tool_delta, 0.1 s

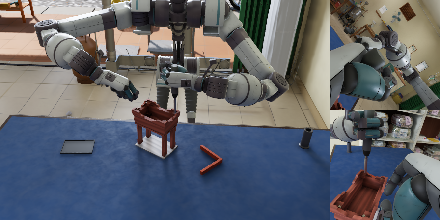R -150 766 1248, 36 91 22, 80 -18 -57, 2, tips 24 42 133, 27 74 135, 9 54 93. L -4 657 1322, -53 1 85, 85 2 53, 0, tips 47 -80 126, 30 -52 80, 8 -50 80. Base. Camera 1803, 0 55 83, 100 0 0

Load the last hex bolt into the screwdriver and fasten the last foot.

R500500500500500500499t500501500i500500500m500500500 L499500500500501499500t496491494i501495489m500498496 B500500500
